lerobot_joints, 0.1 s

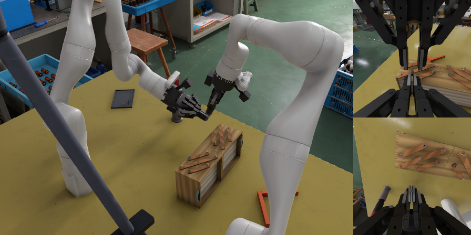R joints 14 43 -43 73 12 64 59, 462 83 228, -11 31 -94, -94 -35 0, 18. L joints -12 35 -4 134 -95 60 -13, 451 116 186, 31 -84 -44, -94 -35 1, 3. Camera -348 -544 945, 57 56 -60, 68 -73 -4
{"right_j1.pos": 13.7, "right_j2.pos": 42.6, "right_j3.pos": -43.5, "right_j4.pos": 73.4, "right_j5.pos": 11.8, "right_j6.pos": 64.2, "right_j7.pos": 59.4, "right_grip.pos": 21, "left_j1.pos": -11.9, "left_j2.pos": 35.0, "left_j3.pos": -4.1, "left_j4.pos": 134.1, "left_j5.pos": -95.4, "left_j6.pos": 59.9, "left_j7.pos": -12.7, "left_grip.pos": 3}

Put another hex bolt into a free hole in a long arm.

{"right_j1.pos": 14.1, "right_j2.pos": 43.1, "right_j3.pos": -43.2, "right_j4.pos": 74.0, "right_j5.pos": 12.1, "right_j6.pos": 63.1, "right_j7.pos": 59.2, "right_grip.pos": 17, "left_j1.pos": -11.9, "left_j2.pos": 35.0, "left_j3.pos": -4.1, "left_j4.pos": 134.1, "left_j5.pos": -95.4, "left_j6.pos": 59.9, "left_j7.pos": -12.6, "left_grip.pos": 4}
